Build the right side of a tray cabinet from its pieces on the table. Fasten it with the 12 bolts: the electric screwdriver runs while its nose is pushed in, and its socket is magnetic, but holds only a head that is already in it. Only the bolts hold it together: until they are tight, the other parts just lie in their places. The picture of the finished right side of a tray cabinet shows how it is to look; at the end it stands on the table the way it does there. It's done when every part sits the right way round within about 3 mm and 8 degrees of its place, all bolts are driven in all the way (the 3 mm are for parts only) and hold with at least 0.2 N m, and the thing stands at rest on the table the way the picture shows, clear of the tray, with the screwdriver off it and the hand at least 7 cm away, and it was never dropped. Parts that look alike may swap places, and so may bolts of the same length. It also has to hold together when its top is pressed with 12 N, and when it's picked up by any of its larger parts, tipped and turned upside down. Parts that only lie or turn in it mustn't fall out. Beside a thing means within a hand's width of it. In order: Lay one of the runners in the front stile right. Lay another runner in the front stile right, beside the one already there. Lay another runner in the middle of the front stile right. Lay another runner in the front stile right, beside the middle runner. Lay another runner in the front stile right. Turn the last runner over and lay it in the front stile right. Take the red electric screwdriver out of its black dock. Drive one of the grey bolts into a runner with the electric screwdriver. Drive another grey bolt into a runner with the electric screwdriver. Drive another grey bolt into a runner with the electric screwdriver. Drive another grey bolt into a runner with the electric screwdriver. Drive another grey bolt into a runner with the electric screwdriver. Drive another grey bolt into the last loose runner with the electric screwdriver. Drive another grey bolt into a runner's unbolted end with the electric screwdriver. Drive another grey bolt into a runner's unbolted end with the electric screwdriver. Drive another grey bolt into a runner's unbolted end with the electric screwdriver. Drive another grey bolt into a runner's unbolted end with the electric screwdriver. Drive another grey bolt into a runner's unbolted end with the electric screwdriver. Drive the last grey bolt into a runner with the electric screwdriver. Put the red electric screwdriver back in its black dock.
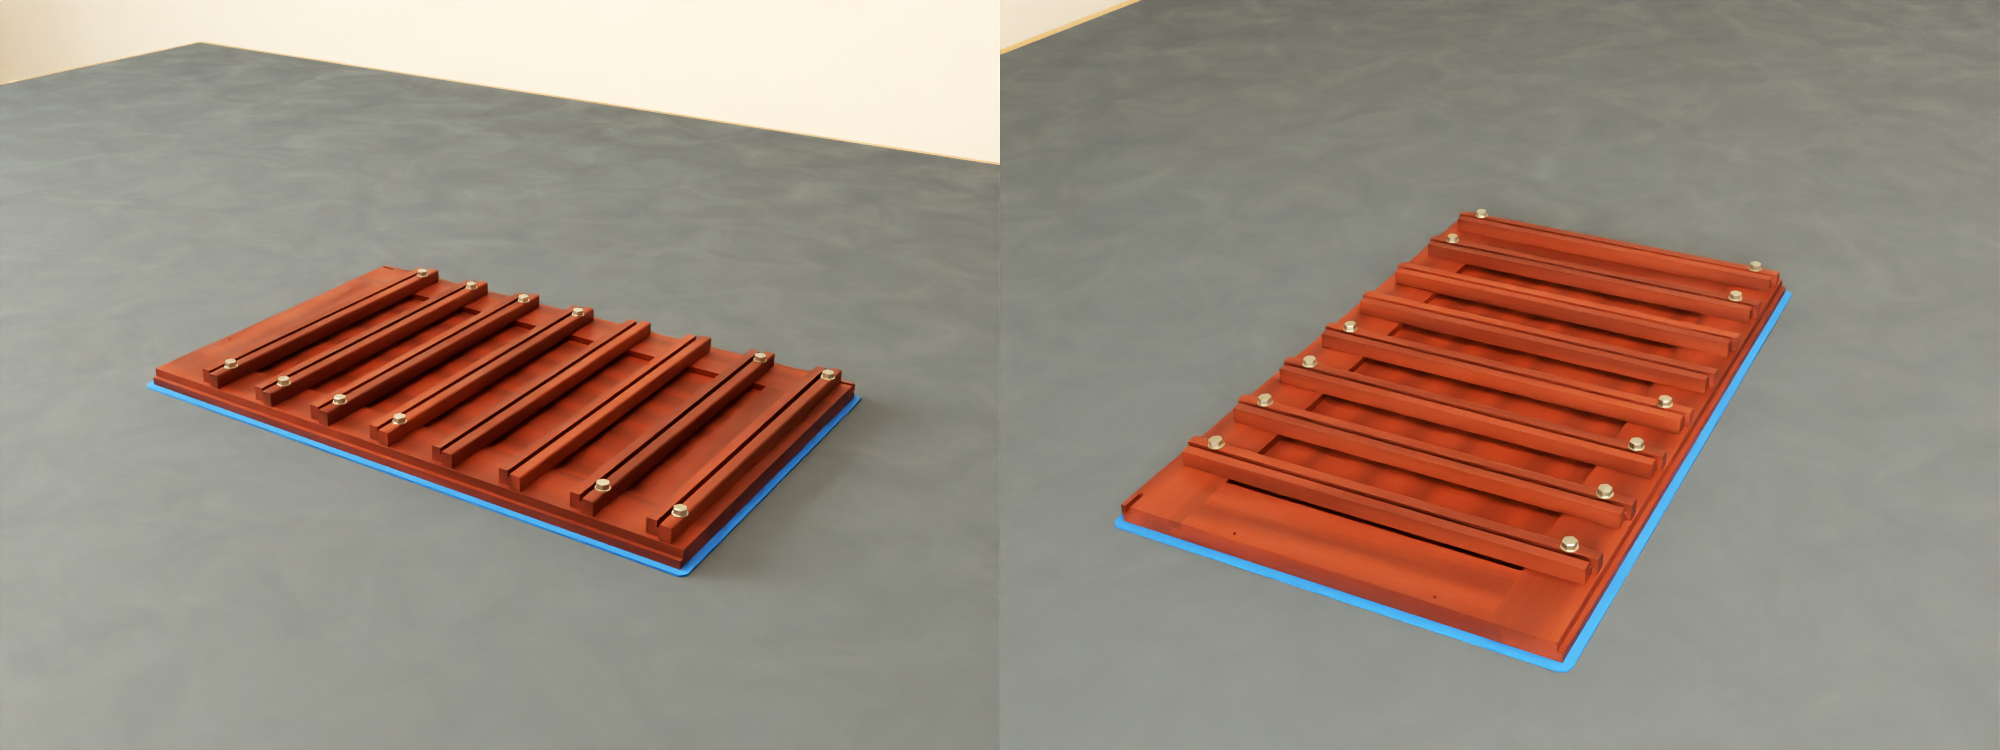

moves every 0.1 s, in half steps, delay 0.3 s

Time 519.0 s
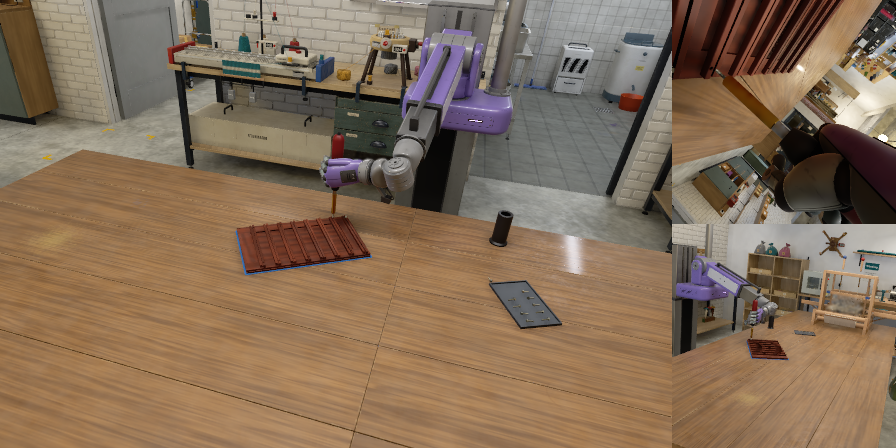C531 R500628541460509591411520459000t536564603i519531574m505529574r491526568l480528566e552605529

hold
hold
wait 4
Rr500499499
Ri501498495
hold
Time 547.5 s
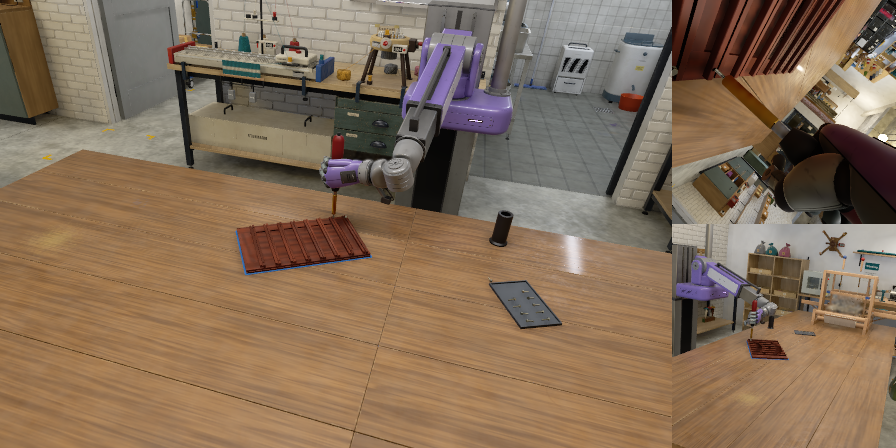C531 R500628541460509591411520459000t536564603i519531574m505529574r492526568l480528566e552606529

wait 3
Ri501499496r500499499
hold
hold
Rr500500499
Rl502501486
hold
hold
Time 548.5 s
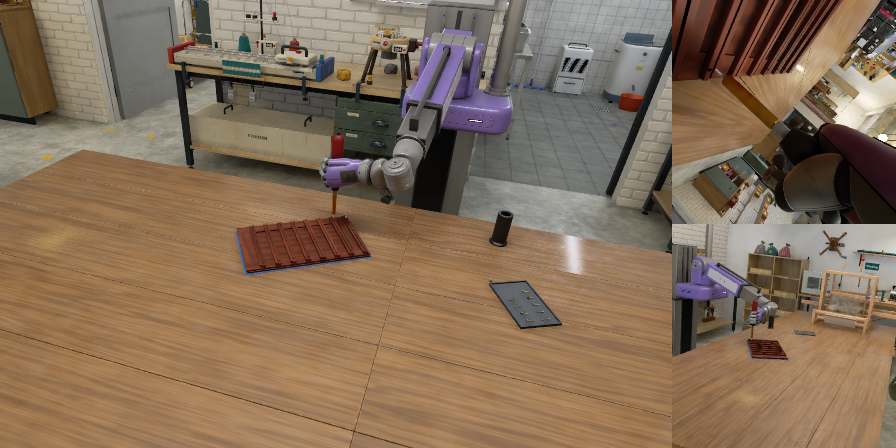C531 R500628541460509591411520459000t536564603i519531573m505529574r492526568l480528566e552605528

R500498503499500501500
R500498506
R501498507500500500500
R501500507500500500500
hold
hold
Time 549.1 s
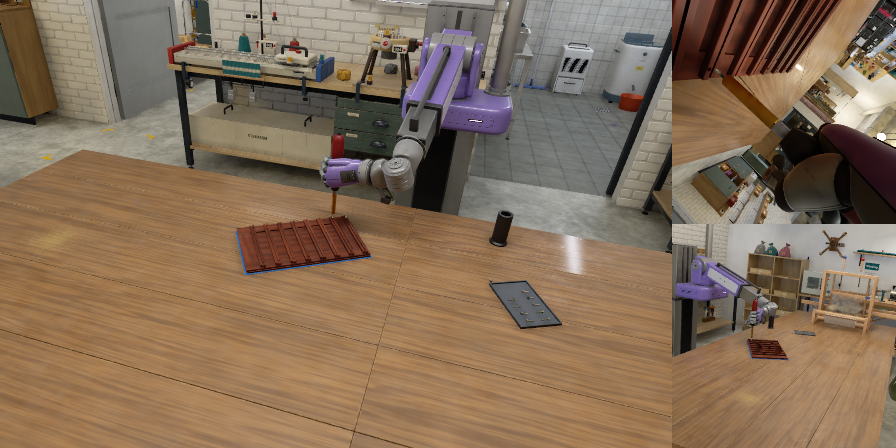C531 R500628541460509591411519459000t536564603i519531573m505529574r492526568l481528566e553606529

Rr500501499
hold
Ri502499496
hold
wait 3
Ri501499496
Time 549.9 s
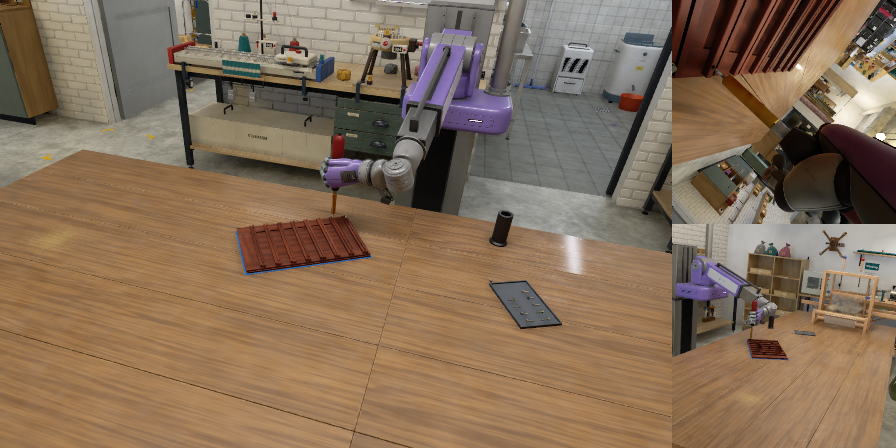C531 R500628542460508591411519459000t536564603i520531574m505529574r492527568l481528566e553606529

Rr499499498
hold
R499500501
Ri500499496
Rr500500499
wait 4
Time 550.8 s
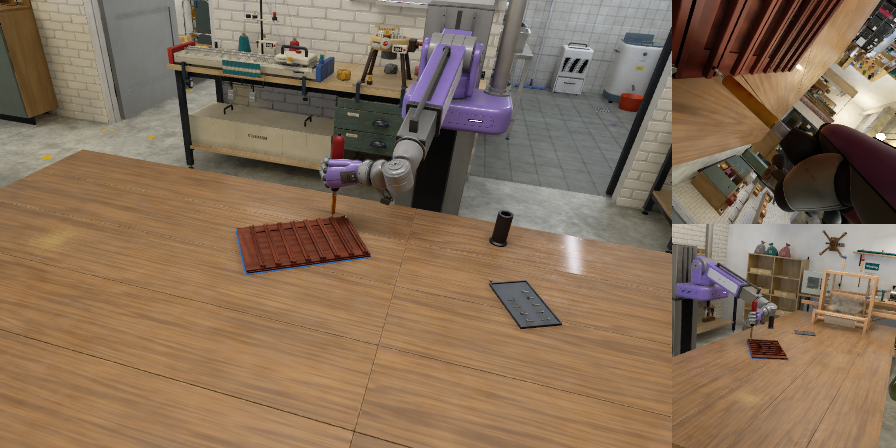C531 R500628542460508591411519459000t536564603i519531573m505529574r491526568l480528566e553607529

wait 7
R501498501
hold
hold
hold
R499500501
Ri501499496l501501486
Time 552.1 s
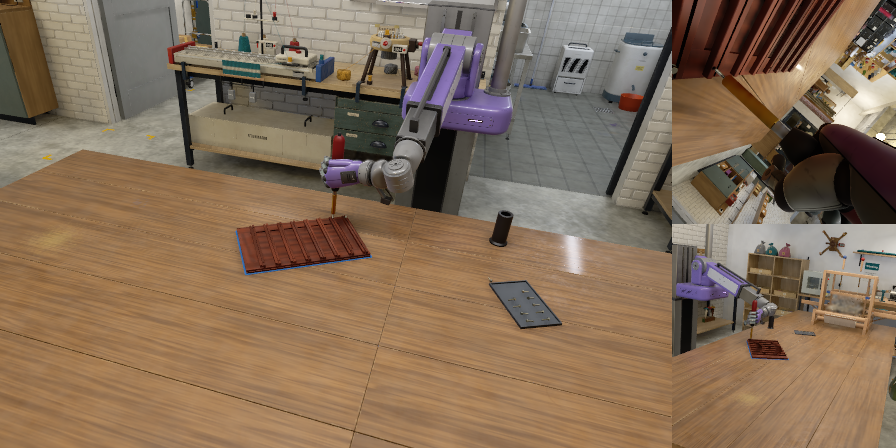C531 R500628542460508591411519459000t536564603i519531573m505529574r492526568l480528566e553607529

R500498503
hold
hold
Rl502501486
R500500500
hold
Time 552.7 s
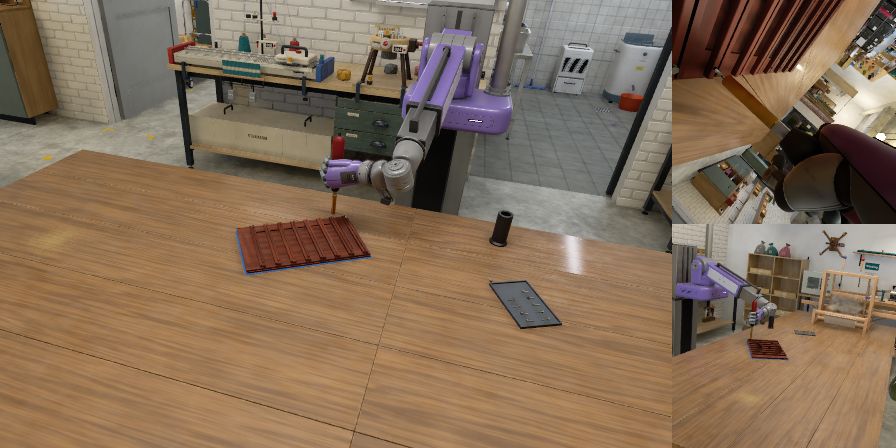C531 R500628542460508591411519459000t536564603i519531573m505529574r492526568l480528566e553607529

R499498501
hold
R500498503
hold
hold
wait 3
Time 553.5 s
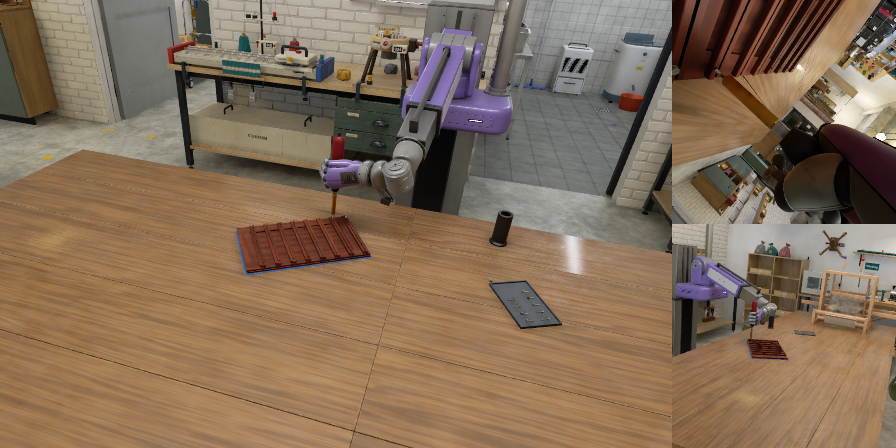C531 R500629542460508591411519459000t536564603i519531573m505529574r492526568l480528566e553607529

hold
Rr501500499
R500500500
hold
hold
R500498503r500500499
hold
Rr499500499
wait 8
Ri501499497
hold
hold
hold
hold
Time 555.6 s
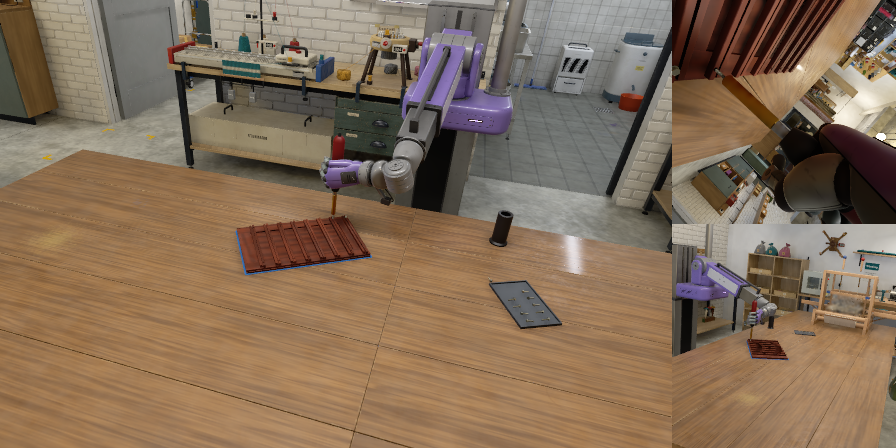C531 R500629542460508591411519459000t536564603i519531574m505529574r492526568l480528566e553607529

hold
hold
hold
hold
hold
hold
hold
Ri501499496
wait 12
R499496501
R499494501
R497492503499500499500
hold
hold
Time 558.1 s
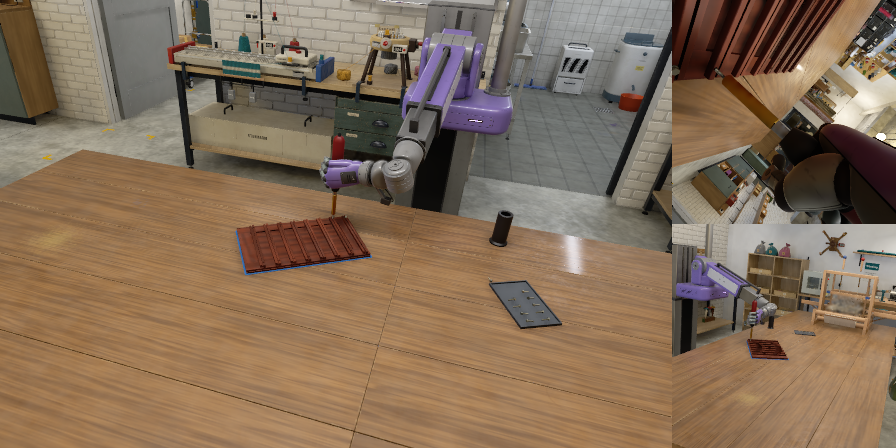C531 R500629542460508591411519459000t536564603i519531574m505529574r492526568l480528566e553607529

hold
hold
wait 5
R500498500
R501498499
hold
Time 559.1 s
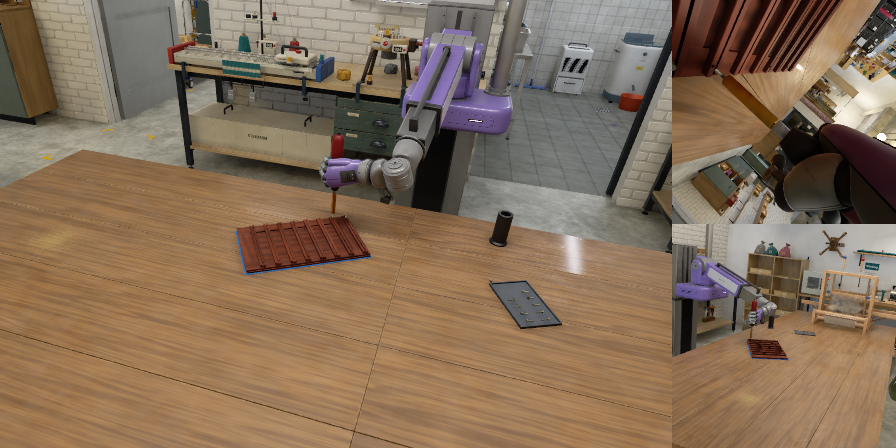C531 R500628542460508591411519459000t536564603i519531574m505529574r492526568l480528566e552606529

R503498500
hold
hold
hold
hold
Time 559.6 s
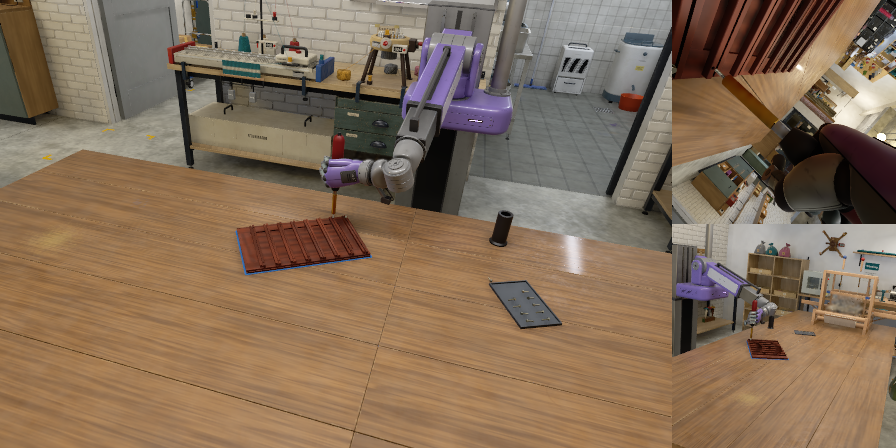C531 R500628541460508591411519459000t536564603i519531574m505529574r492526568l480528566e553606529

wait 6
Rl502501485
hold
R500500503
hold
R499498501
hold
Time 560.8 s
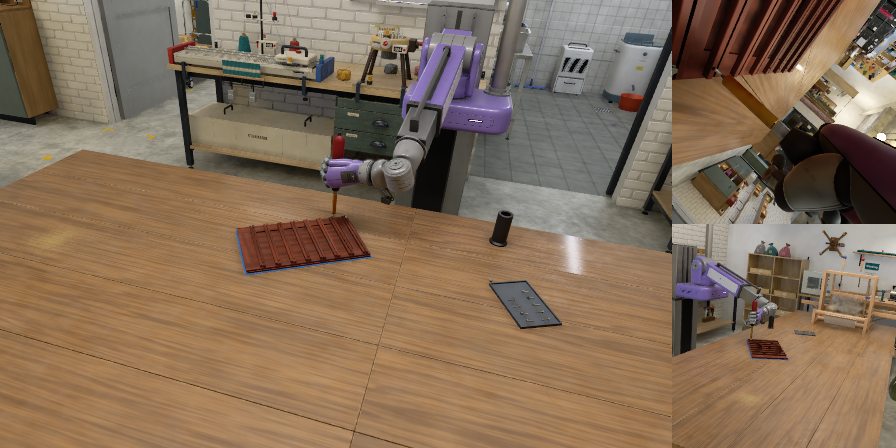C531 R500628541460508591411519459000t536564603i519531574m505529574r492526568l480528566e553606529

R499498501
hold
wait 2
Ri500499496
hold
hold
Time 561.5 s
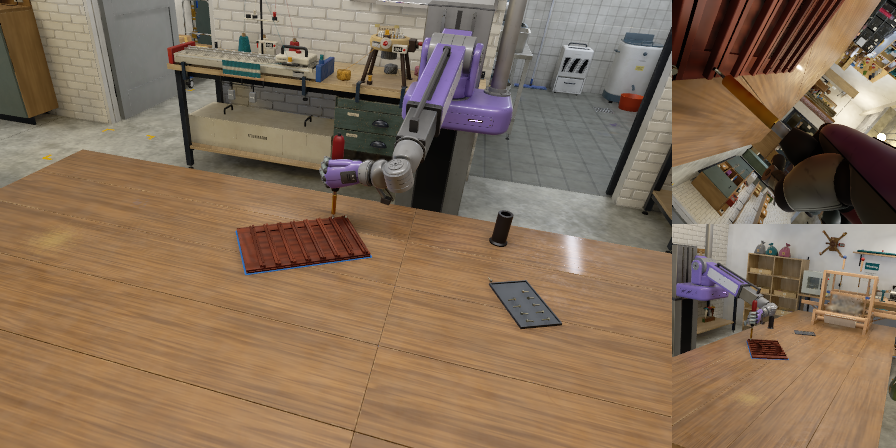C531 R500628542460508591411519459000t536564603i519531574m505529574r492526568l480528566e553606529

Rl502501486
Ri501499496
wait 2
R500500503
Rr500501498
hold
R500496500
Rr500500499
R501498501
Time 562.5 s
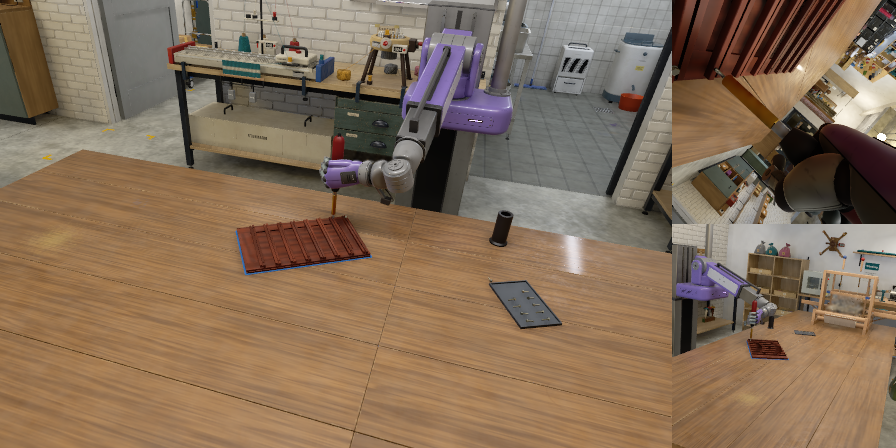C531 R500629542460508591411519459000t536564603i519531573m505529574r492527568l481528566e553607529

R500500503
hold
hold
hold
Rr500499499
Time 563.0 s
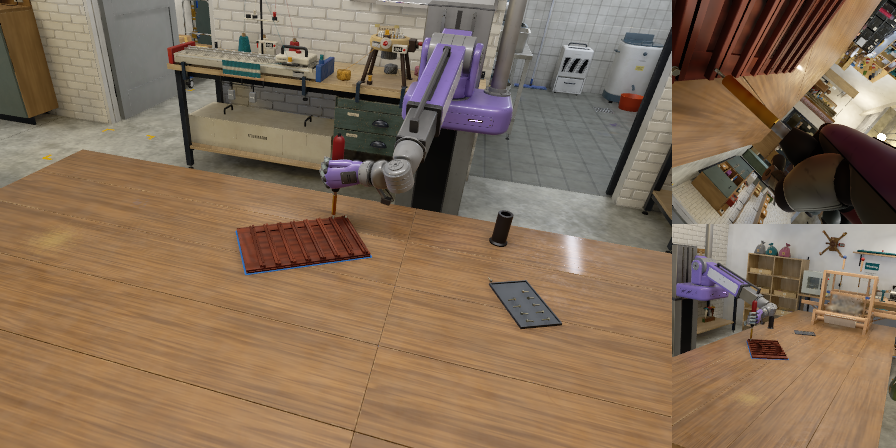C531 R500629542460508591411519459000t536564603i519531573m505529574r492527568l481528566e553607529

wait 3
Ri502499497l501501486
hold
hold
R501500501
Ri501499496
R499498501l502501486
R499496501
R499498501
Ri500499496r499500499
hold
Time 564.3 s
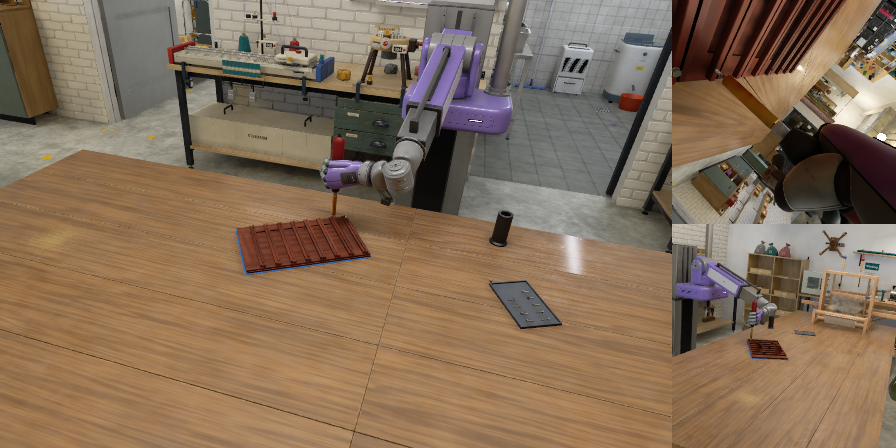C531 R500629542460508591411519459000t536564603i520531574m505529574r492526568l481528566e553607529

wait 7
Rr500501499
hold
hold
Rr500500499
hold
Rr500499500
hold
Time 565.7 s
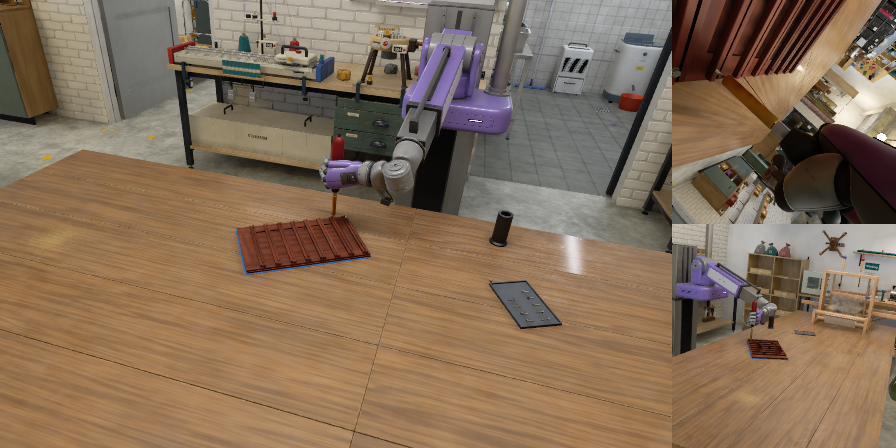C531 R500629542460508591411519459000t536564603i519531573m505529574r492527568l480528566e553607529

R501500501
hold
R500498503
R499496501i501499496
hold
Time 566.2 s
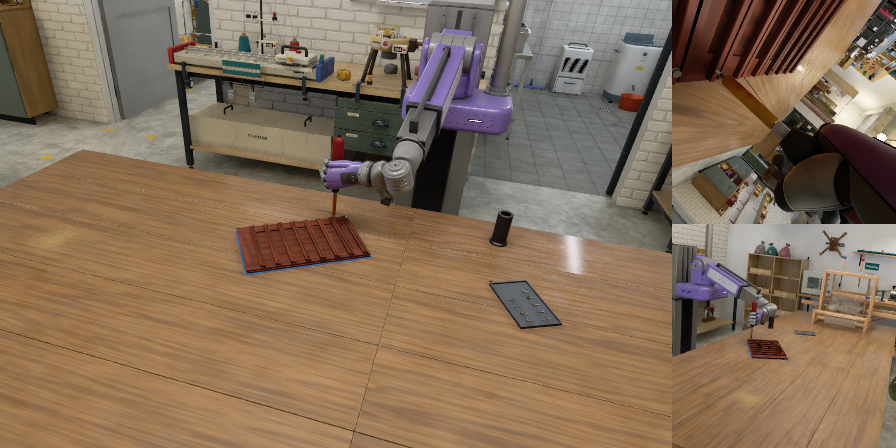C531 R500629542460508591411519459000t536564603i519531573m505529574r492526569l480528566e553607529

hold
R500500503
hold
R500498503
R500496500
hold
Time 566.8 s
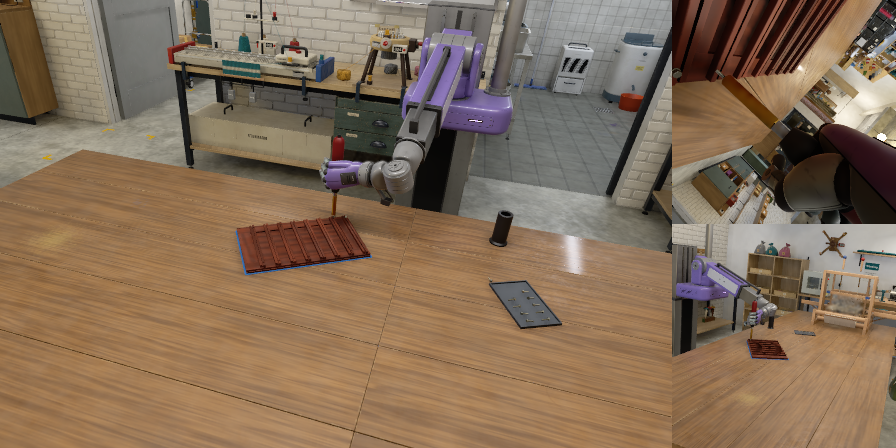C531 R500630542460508591411519459000t536564603i519531573m505529574r492526569l480528566e553607529

hold
R500498503
hold
hold
hold
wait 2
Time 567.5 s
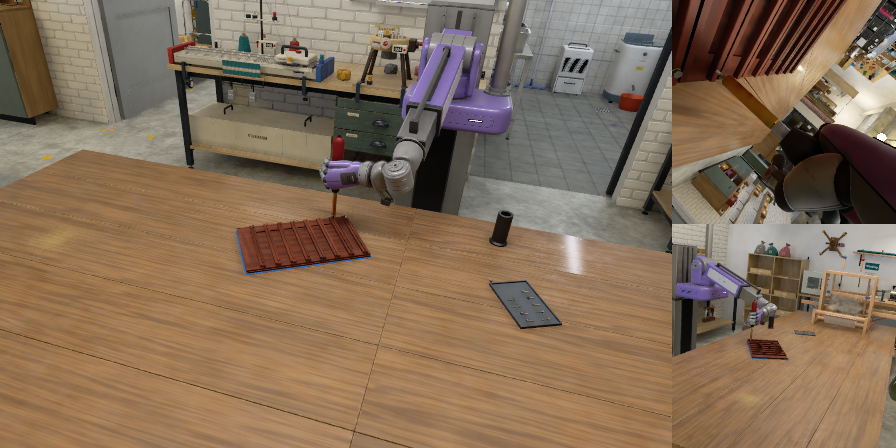C531 R500629542460508591411519459000t536564603i519531573m505529574r492526569l480528566e553607529

R500496500
R500492500
R499490501
R500490503
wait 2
R499498501
Rl501501486
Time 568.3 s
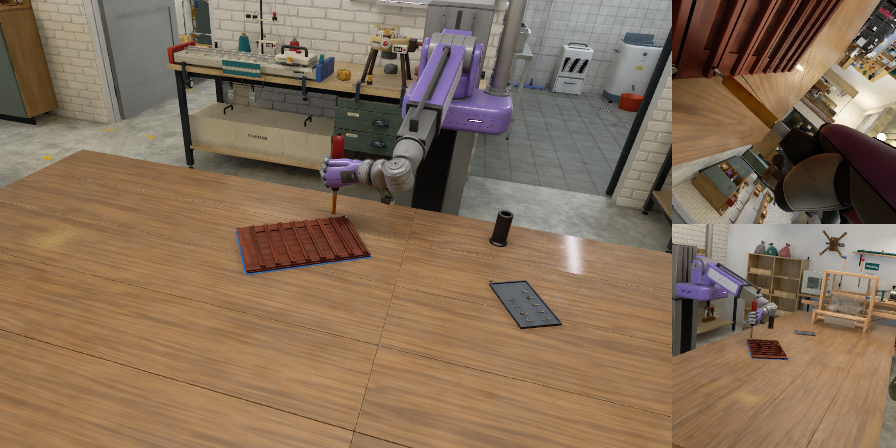C531 R500628542460508591411519459000t536564603i519531573m505529574r492526569l480528566e553606529

hold
hold
hold
Rl502501486
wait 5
Ri501499497
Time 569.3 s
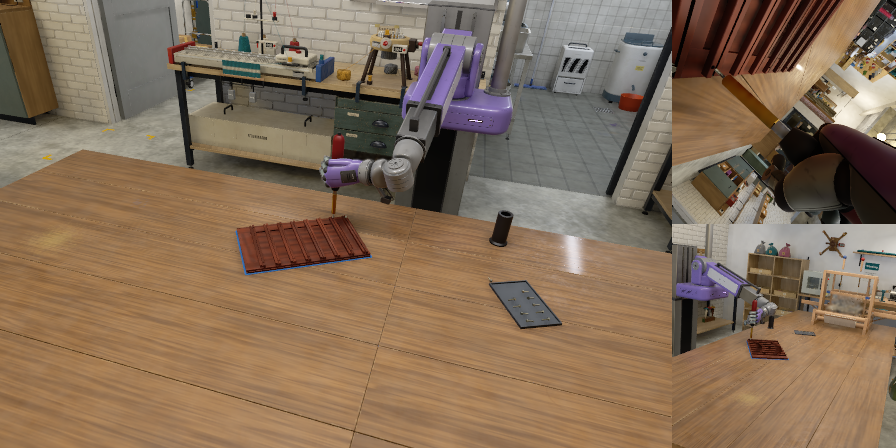C531 R500628542460508591411519459000t536564603i519531573m505529574r492526569l480528566e553606529

R500500500
hold
R500498503
hold
R500498503
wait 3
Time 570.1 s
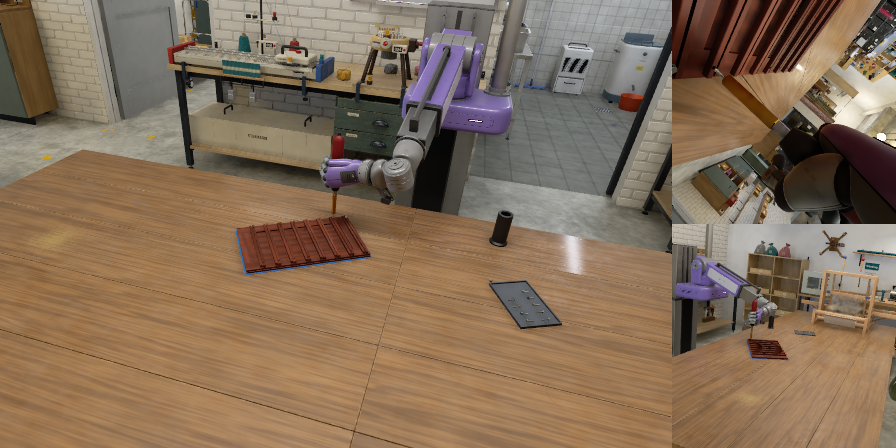C531 R500628542460508591411519459000t536564603i519531574m505529574r492526569l480528566e553606529

hold
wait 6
R499500501
hold
R500498500i501499496
R501496501
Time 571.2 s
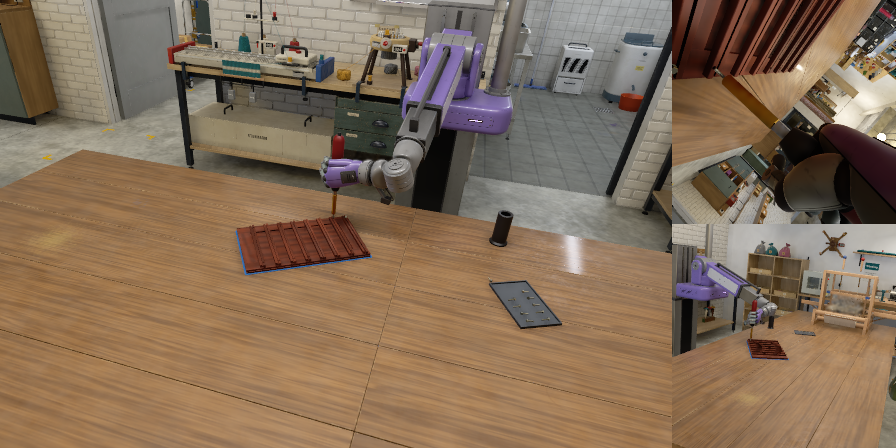C531 R500628542460508591411519459000t536564603i519531574m505529574r492526569l480528566e553606529

hold
R500498503
hold
hold
hold
hold
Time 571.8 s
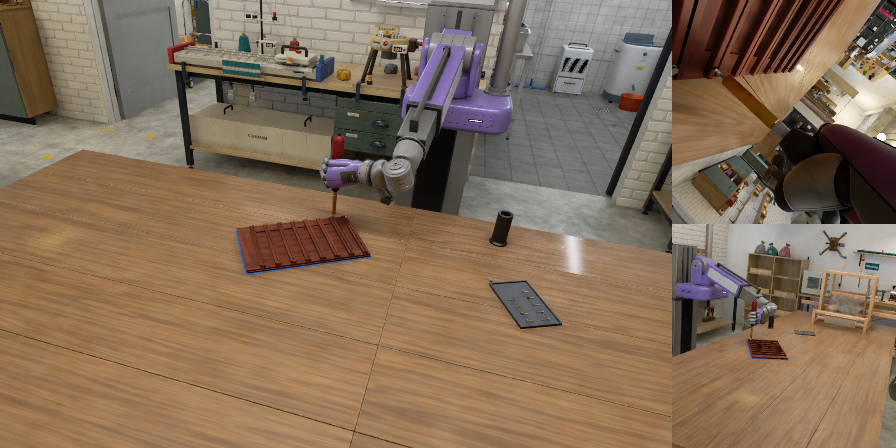C531 R500628542460508591411519459000t536564603i519531574m505529574r492526569l480528566e553606529

hold
R499500501
hold
R500498500l502501486
R501496501
hold
R500498503
R499500501
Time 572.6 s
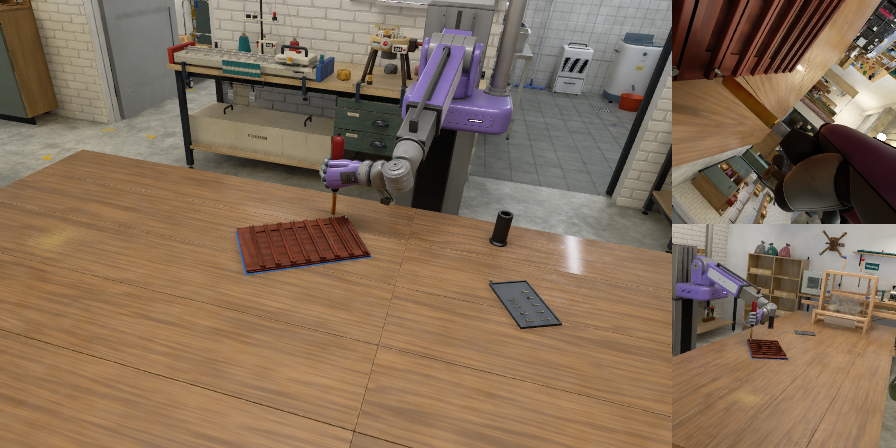C531 R500629542460508591411519459000t536564603i519531574m505529574r492526569l480528566e552607529

hold
hold
hold
hold
hold
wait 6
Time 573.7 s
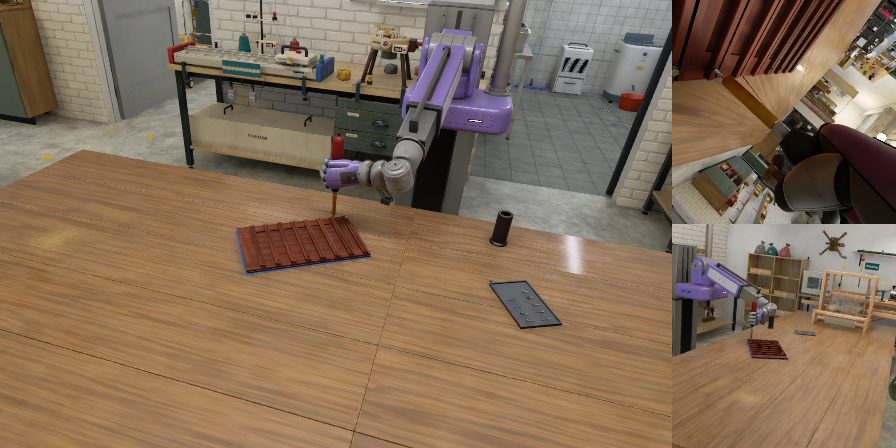C531 R500629542460508591411519459000t536564603i519531573m505529574r492526569l480528566e552607529

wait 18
Rl501501486
hold
hold
hold
Rl502501486
Ri500499496
hold
hold
hold
hold
R500496500
R500492500
R499490496
R499492493i501498497
R499496493
hold
hold
Ri501499496
